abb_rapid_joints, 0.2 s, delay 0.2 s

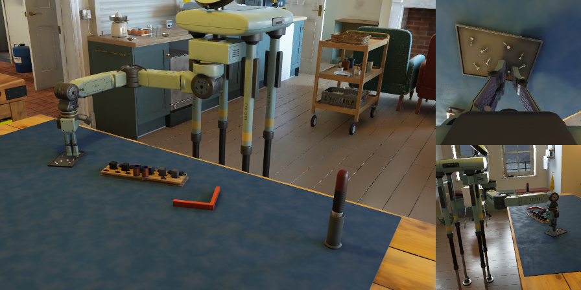R joints 82 90 -89 88 -90 91 -122, 676 -348 30, 0 0 -100, -79 -62 0, 11. Torso joints 612. Base. Camera 1723 986 707, -79 -49 -37, -53 85 2
MoveAbsJ [81.6,89.8,-89.0,87.5,-90.0,90.8,-122.2], vmax, fine, tool0;
g_MoveTo 11.5;
Set_torso [612.0];
Set_base [0.0,0.0,0.0];

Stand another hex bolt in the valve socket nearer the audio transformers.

MoveAbsJ [81.7,89.6,-89.2,87.5,-90.2,90.6,-123.0], vmax, fine, tool0;
